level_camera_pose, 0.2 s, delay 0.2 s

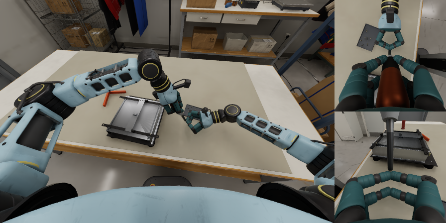R 95 516 283, -91 42 0, 0 0 100, 0, tips 19 -4 109, 19 5 109, -19 6 107, -19 -5 110. L 41 385 283, 42 91 -2, -1 -2 -100, 11, tips 19 14 130, 19 -13 130, -19 -4 129, -19 5 130. Base. Head 0 55. Camera 607, 0 82 57, 100 0 0
R524629321409542500500500600000t500500500i500500500m500500500r500500500 L510596321542591498499498400011t500500500i500500500m500500500r500500500 B500500500 E500500

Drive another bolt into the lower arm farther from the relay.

R523628321t500504497i500494496m500495497r500507494 L510596321542591498499498400000t497484493i510525487m504533471r502467474
